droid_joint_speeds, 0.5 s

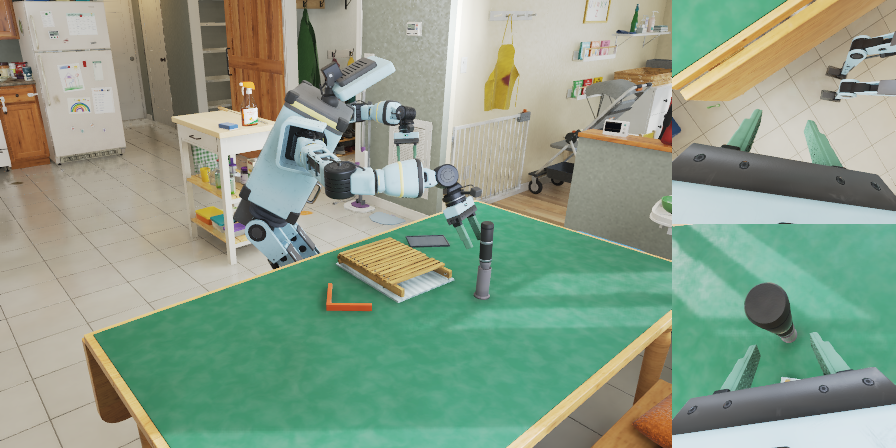R joints 106 68 -75 79 -117 69 -135, 617 -578 175, 45 -27 -85, -51 -86 0, 70. L joints 103 74 -71 119 -79 80 -46, 434 303 181, 6 -34 -94, -100 -1 -6, 60. Torso joints 393. Base. Camera 365 -2043 804, -10 92 -37, 99 11 0

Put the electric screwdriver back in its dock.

[0.06, 0.29, 0.08, 0.62, 0.02, 0.28, 0.26, 0.36, 0.00, 0.00, 0.00, 0.00, 0.00, 0.00, 0.00, 0.46, 0.000, 0.000, 0.000, 0.000]
